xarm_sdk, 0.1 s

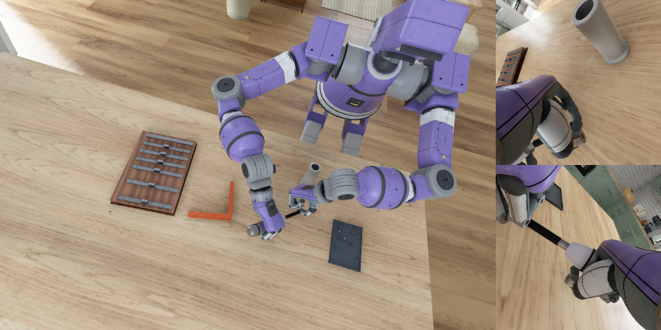R 615 -200 29, 27 -12 -95, 54 84 5, 0, tips 36 63 103, 20 36 70, 6 35 69, -9 32 64. L 502 -110 25, 33 5 -94, 54 81 23, 0, tips 17 -40 106, 20 -52 108, 7 -45 62, -10 -43 55. Base. Camera 1021 -255 902, -59 -5 -81, -26 96 13
right.set_servo_cartesian([614.6, -200.4, 28.6, 177.2, 17.1, 146.5])
right.set_gripper_position(0)
right.move_thumb(35.7, 62.9, 102.8)
right.move_index(19.8, 35.9, 69.9)
right.move_middle(5.6, 35.2, 69.1)
right.move_ring(-9.1, 31.6, 64.3)
left.set_servo_cartesian([502.2, -110.0, 24.6, 166.1, 14.1, 143.0])
left.set_gripper_position(0)
left.move_thumb(17.0, -39.8, 106.2)
left.move_index(19.5, -51.8, 108.1)
left.move_middle(6.6, -44.7, 62.5)
left.move_ring(-10.4, -43.0, 55.4)
base.move(0.0, 0.0, 0.0)

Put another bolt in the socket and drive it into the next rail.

right.set_servo_cartesian([614.0, -200.1, 30.0, 177.1, 16.9, 146.5])
right.move_thumb(34.8, 65.5, 101.3)
right.move_index(20.8, 46.1, 56.0)
right.move_middle(5.6, 43.2, 58.3)
right.move_ring(-9.7, 41.2, 52.9)
left.set_servo_cartesian([503.2, -108.3, 24.3, 150.7, 15.6, 146.1])
left.move_thumb(18.3, -50.4, 99.9)
left.move_index(21.1, -42.1, 101.8)
left.move_middle(6.6, -44.7, 62.4)
left.move_ring(-10.4, -43.0, 55.3)
base.move(-0.1, -0.1, 0.0)
